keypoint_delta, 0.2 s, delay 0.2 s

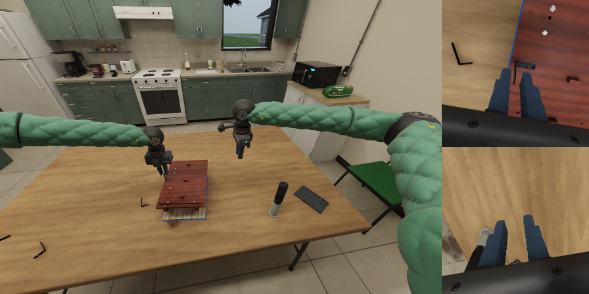R 85 446 545, -1 100 0, -16 0 99, 22. L -283 559 537, 0 100 -1, 100 0 3, 14. Base. Camera 1488, 0 60 80, 100 0 0

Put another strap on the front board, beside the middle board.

R500500500 L467457492517498486508502498 B500500500
